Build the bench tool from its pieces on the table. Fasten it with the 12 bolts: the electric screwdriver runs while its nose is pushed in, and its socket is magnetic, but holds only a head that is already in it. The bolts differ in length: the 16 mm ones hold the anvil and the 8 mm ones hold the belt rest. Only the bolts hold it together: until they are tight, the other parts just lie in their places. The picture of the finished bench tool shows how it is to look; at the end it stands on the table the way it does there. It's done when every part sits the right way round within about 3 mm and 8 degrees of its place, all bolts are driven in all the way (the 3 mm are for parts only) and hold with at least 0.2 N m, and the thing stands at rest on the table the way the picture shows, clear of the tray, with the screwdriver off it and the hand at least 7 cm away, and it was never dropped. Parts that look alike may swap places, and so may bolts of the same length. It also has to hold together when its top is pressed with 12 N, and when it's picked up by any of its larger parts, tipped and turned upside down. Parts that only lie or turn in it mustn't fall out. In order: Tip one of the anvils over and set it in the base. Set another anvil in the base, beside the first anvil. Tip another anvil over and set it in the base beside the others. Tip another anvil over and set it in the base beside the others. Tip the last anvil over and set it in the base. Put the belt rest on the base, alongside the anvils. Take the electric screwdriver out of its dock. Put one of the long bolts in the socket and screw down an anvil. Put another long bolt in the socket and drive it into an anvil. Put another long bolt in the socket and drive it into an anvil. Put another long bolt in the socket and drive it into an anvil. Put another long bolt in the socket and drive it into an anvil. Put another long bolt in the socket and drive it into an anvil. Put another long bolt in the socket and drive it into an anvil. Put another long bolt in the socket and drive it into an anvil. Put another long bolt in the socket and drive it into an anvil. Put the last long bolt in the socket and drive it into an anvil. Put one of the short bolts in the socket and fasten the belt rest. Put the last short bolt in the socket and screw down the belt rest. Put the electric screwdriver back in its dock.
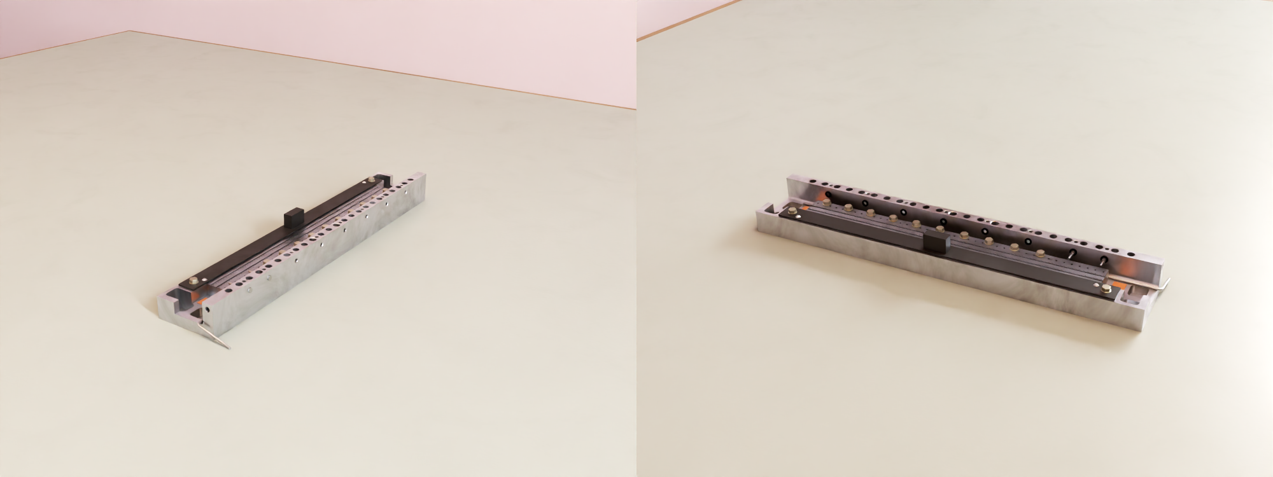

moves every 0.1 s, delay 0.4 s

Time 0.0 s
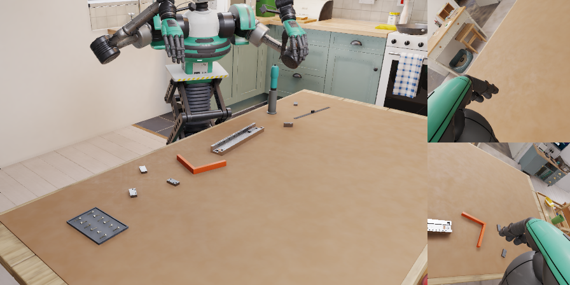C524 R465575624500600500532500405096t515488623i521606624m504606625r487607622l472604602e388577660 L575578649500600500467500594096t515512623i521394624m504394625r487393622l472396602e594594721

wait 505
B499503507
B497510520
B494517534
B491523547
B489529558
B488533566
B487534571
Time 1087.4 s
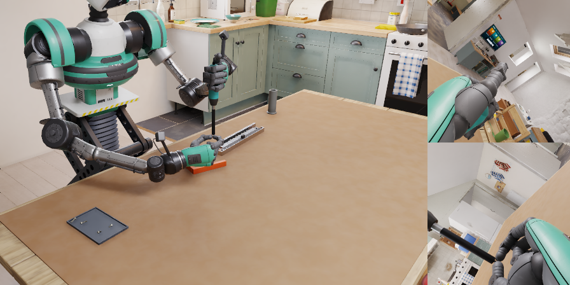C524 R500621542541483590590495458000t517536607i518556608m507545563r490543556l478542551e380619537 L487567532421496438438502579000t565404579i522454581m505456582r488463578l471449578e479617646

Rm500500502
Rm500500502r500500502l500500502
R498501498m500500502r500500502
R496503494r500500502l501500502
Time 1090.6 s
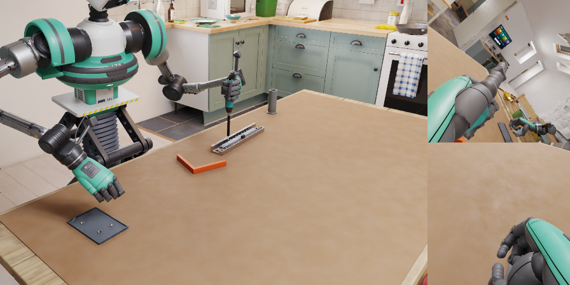C524 R425644487514591538579513440001t517535606i518559608m506543574r490540566l479539560e323574514 L502596597421496438438501579000t565404579i522454581m505456581r488463578l471449578e456624688

R477517484491501507500
R487518489
R495513494
hold
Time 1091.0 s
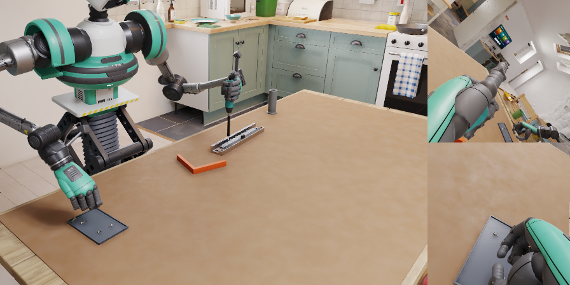C524 R411649478500598520576513436001t517535606i518559608m506543574r490540566l479539560e319569516 L502596597421496438438501579000t565404579i522454581m505456581r488463578l471449578e456624688

hold
hold
hold
hold
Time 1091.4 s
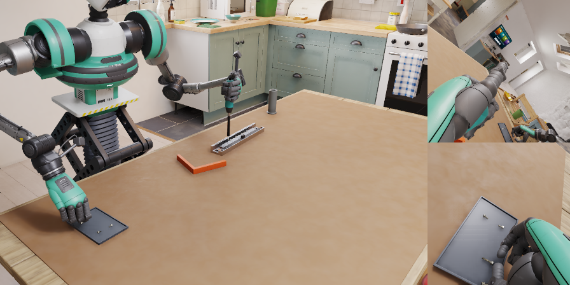C524 R408654475498599517575513435001t517535606i518559608m506543574r490540566l479539560e320571516 L502596597421496438438501579000t565404579i522454581m505456581r488463578l471449578e456624688

hold
hold
hold
hold
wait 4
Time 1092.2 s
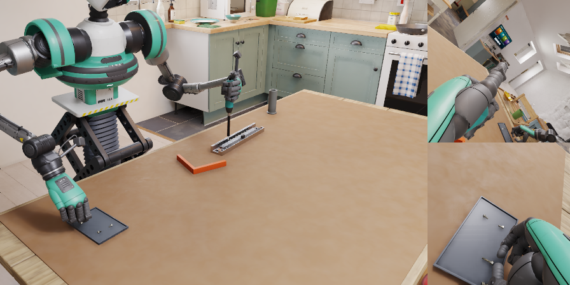C524 R408654475498599517575513435001t517535606i518559608m506543574r490540566l479539560e320571516 L502596597421496438438501579000t565404579i522454581m505456581r488463578l471449578e456624688

hold
hold
hold
hold
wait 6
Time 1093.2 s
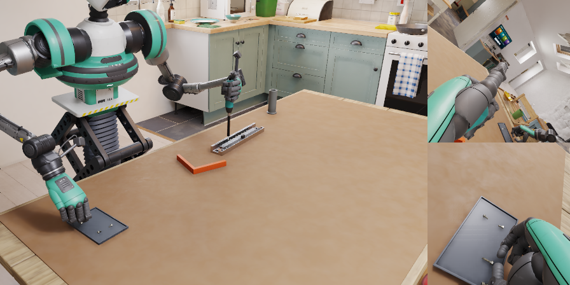C524 R408654475498599517575513435001t517535606i518559608m506543574r490540566l479539560e320571516 L502596597421496438438501579000t565404579i522454581m505456581r488463578l471449578e456624688

hold
hold
hold
hold
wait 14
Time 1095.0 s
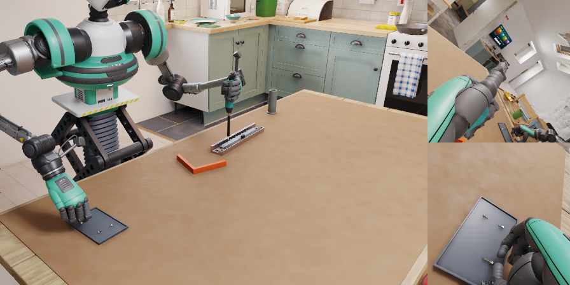C524 R408654475498599517575513435001t517535606i518559608m506543574r490540566l479539560e320571516 L502596597421496438438501579000t565404579i522454581m505456581r488463578l471449578e456624688

L499500500
L499501500
L499501499
L499502499
L499502499
L499502499
L500502499
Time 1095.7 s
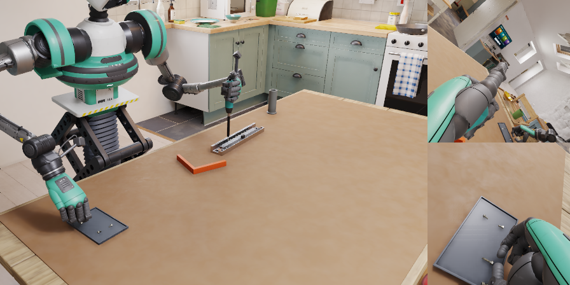C524 R408654475498599517575513435001t517535606i518559608m506543574r490540566l479539560e320571516 L502597597421496438438501579000t565404579i522454581m505456581r488463578l471449578e456624688

L500502500
L500502500
L500502500
L500499500
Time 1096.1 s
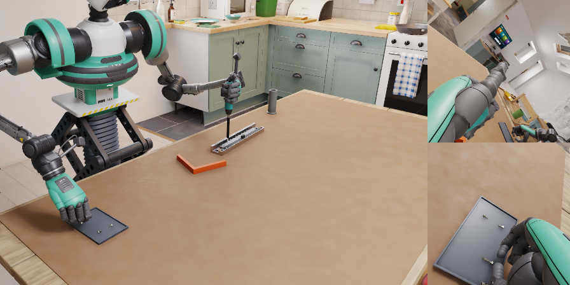C524 R408654475498599517575513435001t517535606i518559608m506543574r490540566l479539560e320571516 L502598596421496438438501579000t565404579i522454581m505456581r488463578l471449578e455625688

hold
hold
hold
hold
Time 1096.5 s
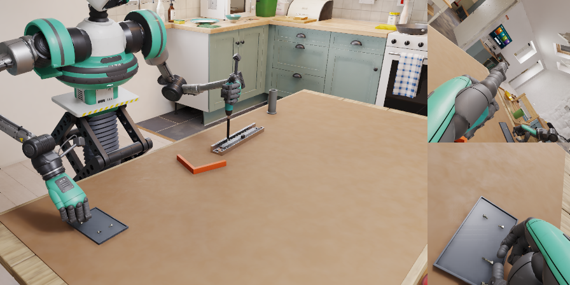C524 R408654475498599517575513435001t517535606i518559608m506543574r490540566l479539560e320571516 L502598596421497438438501579000t565404579i522454581m505456581r488463578l471449578e455625688

hold
hold
hold
hold
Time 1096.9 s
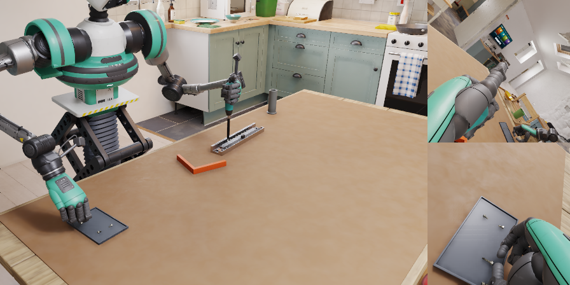C524 R408654475498599517575513435001t517535606i518559608m506543574r490540566l479539560e320571516 L502598596421497438438501579000t565404579i522454581m505456581r488463578l471449578e455625688

hold
hold
hold
hold
hold
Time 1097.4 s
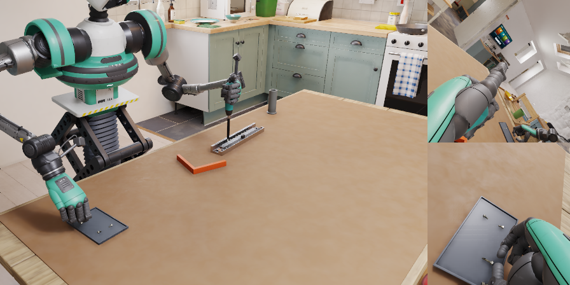C524 R408654475498599517575513435001t517535606i518559608m506543574r490540566l479539560e320571516 L502598596421496438438501579000t565404579i522454581m505456581r488463578l471449578e455625688

hold
hold
hold
hold
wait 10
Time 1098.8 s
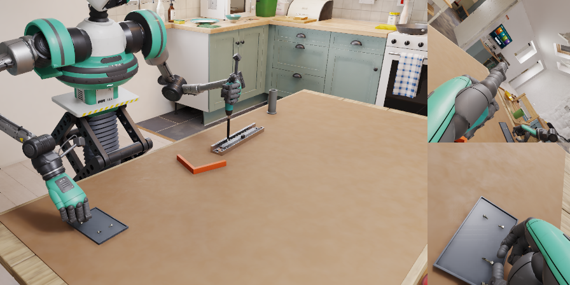C524 R408654475498599517575513435001t517535606i518559608m506543574r490540566l479539560e320571516 L502598596421496438438501579000t565404579i522454581m505456581r488463578l471449578e455625688

hold
hold
hold
hold
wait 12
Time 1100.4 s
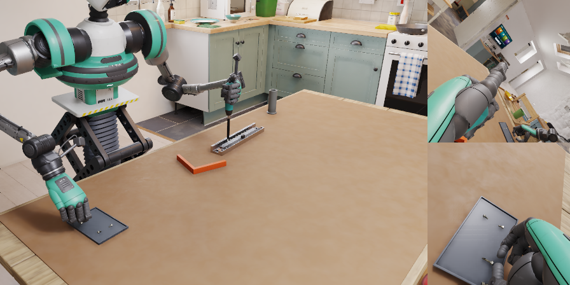C524 R408654475498599517575513435001t517535606i518559608m506543574r490540566l479539560e320571516 L502598596421496438438501579000t565404579i522454581m505456581r488463578l471449578e455625688

L499500501
L498500501
L498500501500500500500
L499500501
L499501501
L499501501
L500500500
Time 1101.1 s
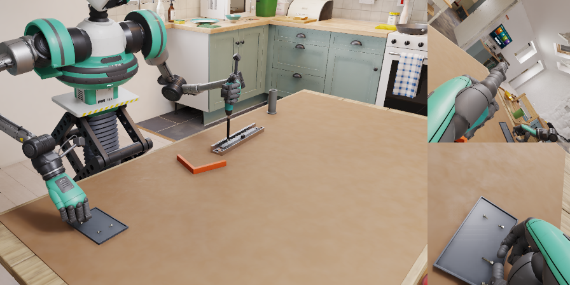C524 R408654475498599517575513435001t517535606i518559608m506543574r490540566l479539560e320571516 L501598597421497438438501579000t565404579i522454581m505456581r488463578l471449578e455625688

L500500500r500500496
hold
hold
hold
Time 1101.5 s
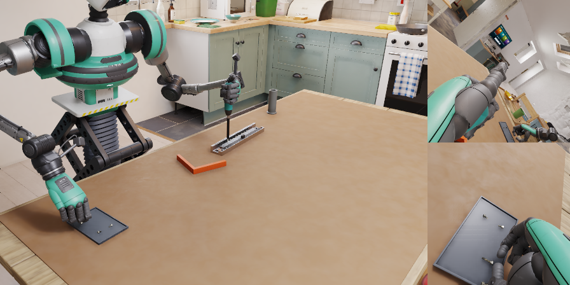C524 R408654475498599517575513435001t517535606i518559608m506543574r490540566l479539560e320571516 L501598597421497438438501579000t565404579i522454581m505456581r488463578l471449578e455625688

hold
hold
hold
hold
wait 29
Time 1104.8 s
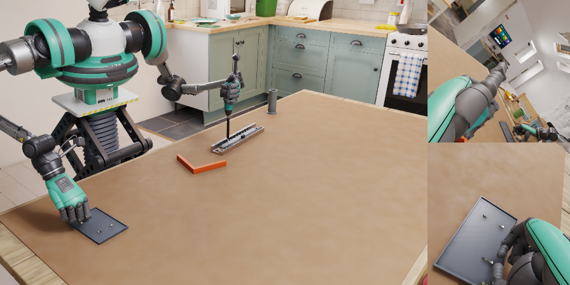C524 R408654475498599517575513435001t517535606i518559608m506543574r490540566l479539560e320571516 L501598597421497438438501579000t565404579i522454581m505456581r489463578l471449578e455625688

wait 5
L499500501
L499500502
L499500502
L498500502i500500497
hold
hold
L500499500
L500500500
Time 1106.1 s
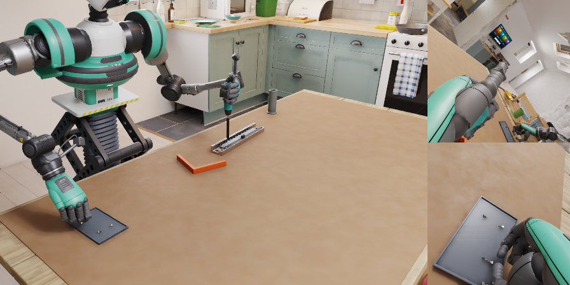C524 R408654475498599517575513435001t517535606i518559608m506543574r490540566l479539560e320571516 L500599598421497438438501579000t565404579i521454581m505456581r489463578l471449578e454625688

L500502500
L500503500
L500503500
L499502500
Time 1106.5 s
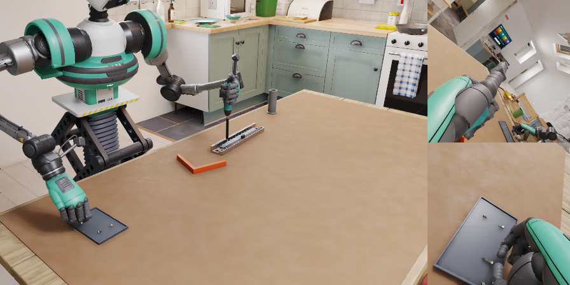C524 R408654475498599517575513435001t517535606i518559608m506543574r490540566l479539560e320571516 L501599598421496438438501579000t565404579i521454581m505456581r489463578l471449578e454625688

L499502500
L500503500
L500499500
hold
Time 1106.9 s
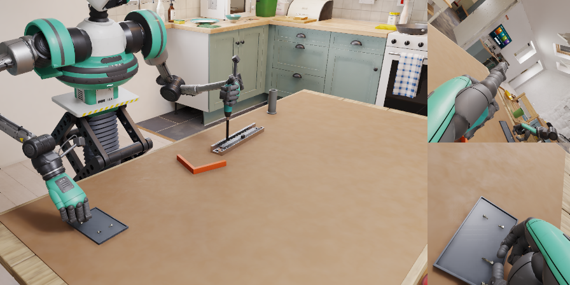C524 R408654475498599517575513435001t517535606i518559608m506543574r490540566l479539560e320571516 L501601598421496438438501579000t565404579i521454581m505456581r489463578l471449577e453625688

hold
hold
L499499501
hold
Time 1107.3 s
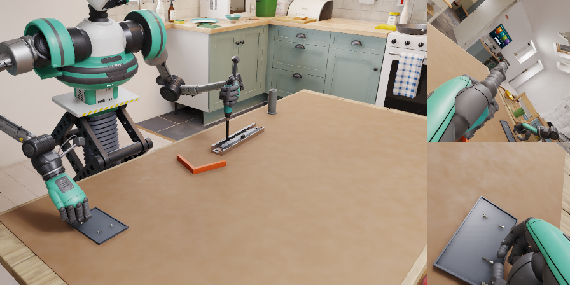C524 R408654475498599517575513435001t517535606i518559608m506543574r490540566l479539560e320571516 L501601597421496438438501579000t565404579i521454581m505456581r489463578l471449577e453625688

hold
hold
hold
hold
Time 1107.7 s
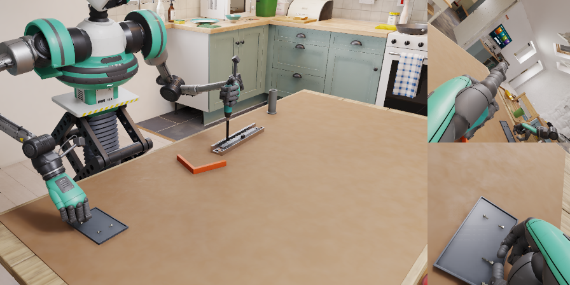C524 R408654475498599517575513435001t517535606i518559608m506543574r490540566l479539560e320571516 L501601598421496438438501579000t565404579i521454581m505456581r489463578l471449577e453625688

hold
L499500500
L499502500
L500504500
L500505500501500501500
L500504500
hold
L500504500
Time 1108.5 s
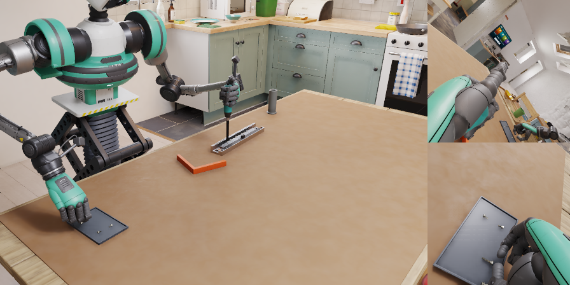C524 R408654475498599517575513435001t517535606i518559608m506543574r490540566l479539560e320571516 L501601598421497438438502579000t565404579i521454581m505456581r489463578l471449577e453625688

hold
L501504501
hold
hold
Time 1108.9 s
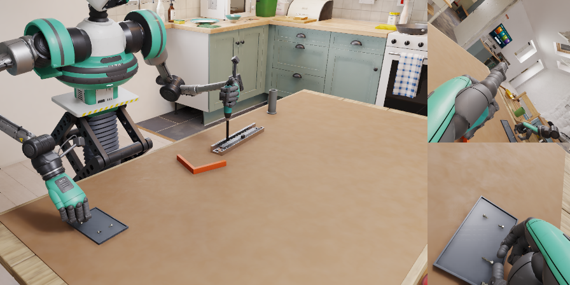C524 R408654475498599517575513435001t517535606i518559608m506543574r490540566l479539560e320571516 L500602597421497438438502579000t565404579i521454581m505456581r489463578l471449577e453625688

L500504500
hold
hold
L501504500
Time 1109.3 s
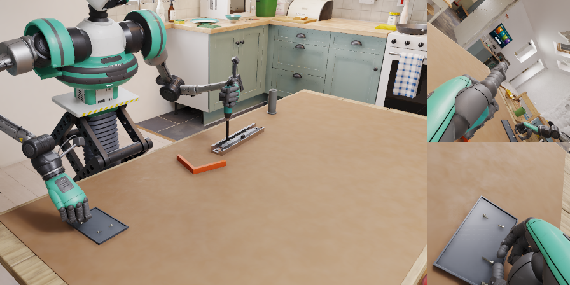C524 R408654475498599517575513435001t517535606i518559608m506543574r490540566l479539560e320571516 L500602598421497438438502579000t565404579i521454581m505456581r489463578l471449578e453625688

hold
L501504501
L501504501
hold
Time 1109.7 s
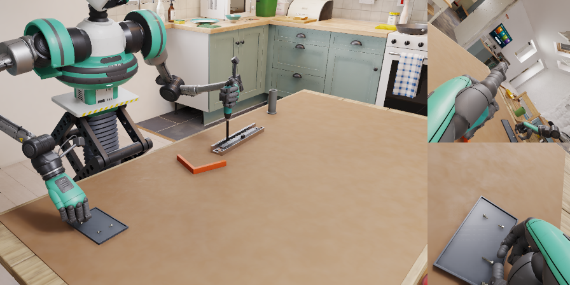C524 R408654475498599517575513435001t517535606i518559608m506543574r490540566l479539560e320571516 L500602597421498438438502579000t565404579i521454581m505456581r489463578l471449578e453625688

hold
L501504500
L500505500
hold
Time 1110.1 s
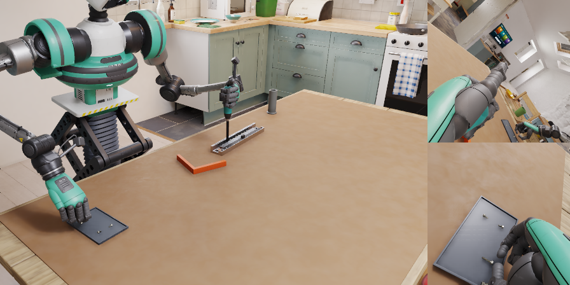C524 R408654475498599517575513435001t517535606i518559608m506543574r490540566l479539560e320571516 L500602598421498438438502579000t565404579i521454581m505456581r489463578l471449578e453625688

hold
hold
hold
L501504501
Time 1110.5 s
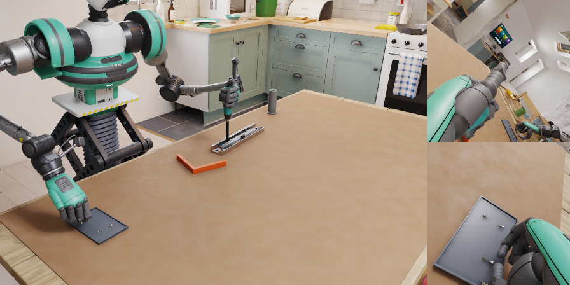C524 R408654475498599517575513435001t517535606i518559608m506543574r490540566l479539560e320571516 L500603597421498438438502579000t565404579i521454581m505456581r489463578l471449578e453625688

hold
hold
L501505500
hold
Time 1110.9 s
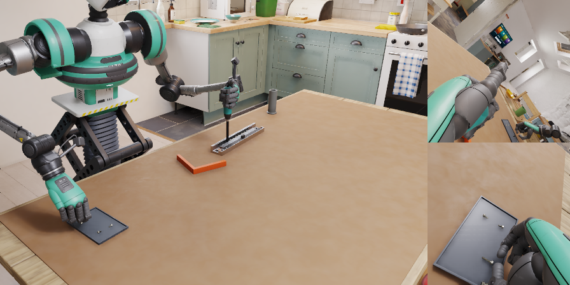C524 R408654475498599517575513435001t517535606i518559608m506543574r490540566l479539560e320571516 L500603598421498438438502579000t565404579i521454581m505456581r489463578l471449578e453625688

hold
hold
hold
hold
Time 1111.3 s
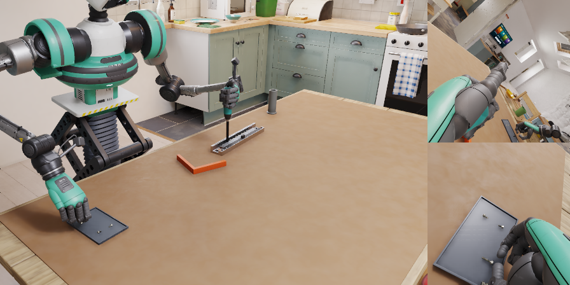C524 R408654475498599517575513435001t517535606i518559608m506543574r490540566l479539560e320571516 L500603597421498438438502579000t565404579i521454581m505456581r489463578l471449578e453625688

hold
L501505501
hold
hold
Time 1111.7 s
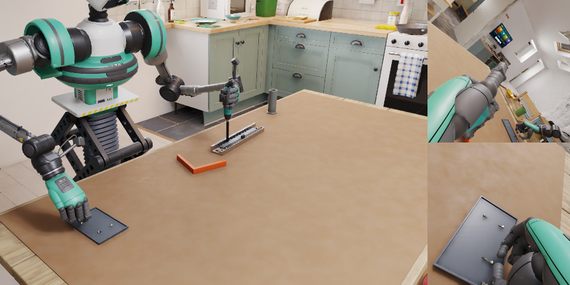C524 R408654475498599517575513435001t517535606i518559608m506543574r490540566l479539560e320571516 L500603597421498438438502579000t565404579i521454581m505456581r489463578l471449578e453625688

hold
hold
hold
hold
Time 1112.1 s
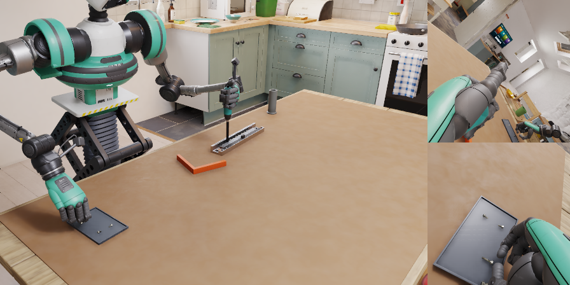C524 R408654475498599517575513435001t517535606i518559608m506543574r490540566l479539560e320571516 L500604598421498438438502579000t565404579i521454581m505456581r489463578l471449578e453625688

L500504500
L500505500m500500496
Li500501497r500500495
hold
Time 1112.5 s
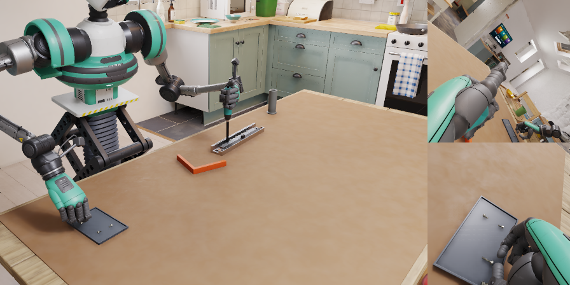C524 R408654475498599517575513435001t517535606i518559608m506543574r490540566l479539560e320571516 L500604598421498438438502579000t565404579i521454581m505456581r489463578l471449578e453625688

hold
hold
hold
hold
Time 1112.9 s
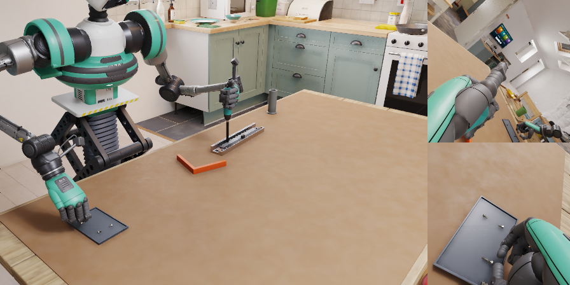C524 R408654475498599517575513435001t517535606i518559608m506543574r490540566l479539560e320571516 L500604597421498438438502579000t565404579i522454581m505456581r489463578l471449578e453625688

Le491509483
hold
L501504500
hold
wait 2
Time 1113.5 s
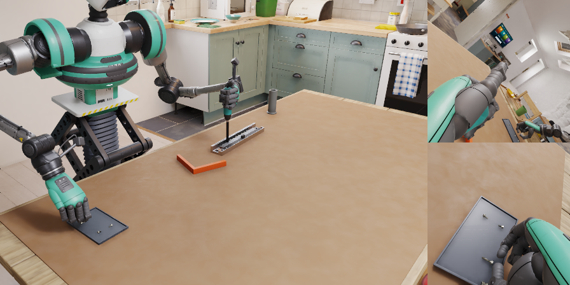C524 R408654475498599517575513435001t517535606i518559608m506543574r490540566l479539560e320570516 L500604597421498438438502579000t565404579i522454581m505456581r489463578l471449578e451627684

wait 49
R501503502
R502505503500501500500
R503505503
R504504502500501500500
R504505502
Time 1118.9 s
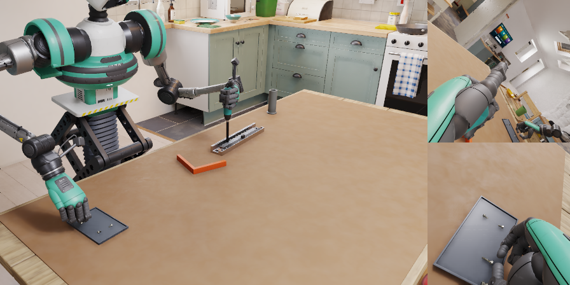C524 R408654475498599517575513435001t517535606i518559608m506543574r490540566l479539560e320571516 L500604598421498438438502579000t565404579i522454581m505456581r489463578l471449578e451627684

R503505502500501500500
R502504502
R501504501
R501504500
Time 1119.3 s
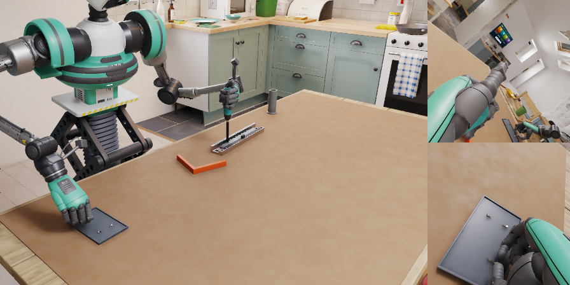C524 R409657476498599517574513434001t517535606i518559608m506543574r490540566l479539560e321572515 L500604598421498438438502579000t565404579i522454581m505456581r489463578l471449578e451627684

R501503500
R501503500
R500503501
R500503501
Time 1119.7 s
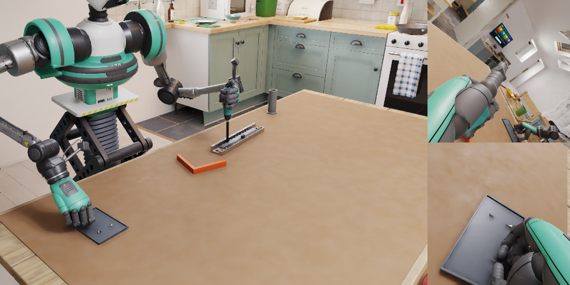C524 R409658476498599517574513434001t517535606i518559608m506543574r490540566l479539560e321573515 L500604598421498438438502579000t565404579i522454581m505456581r489463578l471449578e451627684

R500503500
hold
R500499500 L501500500501500500500
hold
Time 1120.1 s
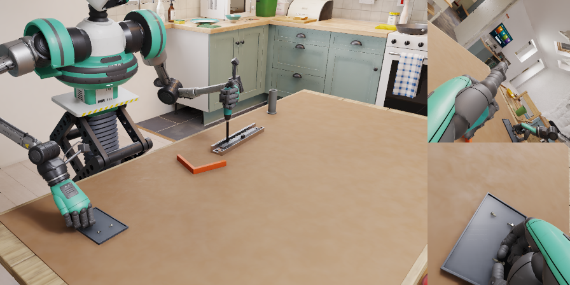C524 R409660477498599517574512434001t517535606i518558608m506543574r490540566l479539560e321574515 L500604598421498438438502579000t565404579i522454581m505456581r489463578l471449578e451627684

R501500500i500501500 L501501500
hold
hold
hold
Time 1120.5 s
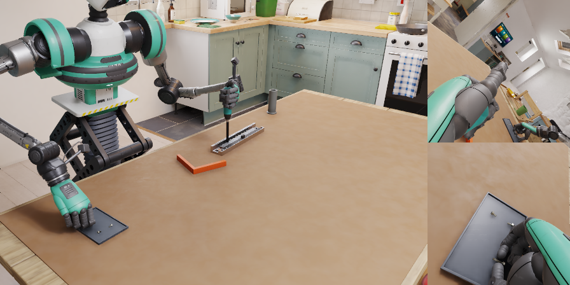C524 R409660477498599517574513434001t517535606i518558608m506543574r490540566l479539560e321574515 L500603597421499439439502579000t565404579i522454581m505456581r489463578l471449578e451627684

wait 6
R500501500i499500501
Ri499499501
Rt500504500i500495500
hold
Ri501495500
Rt500503500i500496500
R500501501t500503500i500497500
Rt500501500i500499500
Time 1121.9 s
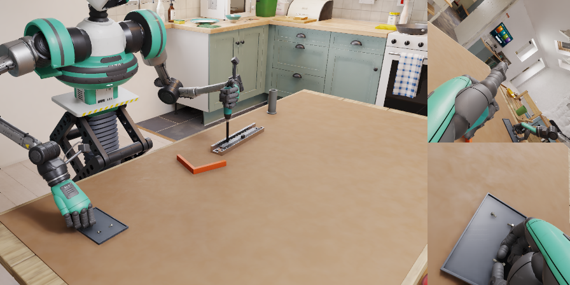C524 R410660477498599517574512434000t517537606i519556608m506544574r490540566l479539560e321574515 L500603597421499439439502579000t565404579i522454581m505456581r489463578l471449578e451627684

Rt501504497i501495497m500500499r500500499l500500499
Rt501510493i502490493m500500497r500500497l500500497
R500501500t502515489i503485489m500500497
Ri503485489m500500497r500500497l501500497
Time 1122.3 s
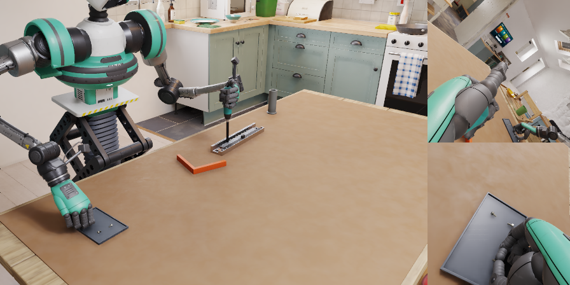C524 R410660477498599517574512434000t517540607i519553608m506544574r490540566l479539560e321574515 L500603597421499439439502579000t565404579i522454581m505456581r489463578l471449578e451627684

Rt502516490i503484489m500500497r500500497
Rm500500497r500500497l501501498
Rm500500497r500500497l500500498
Rm500500497r500501497l500500498
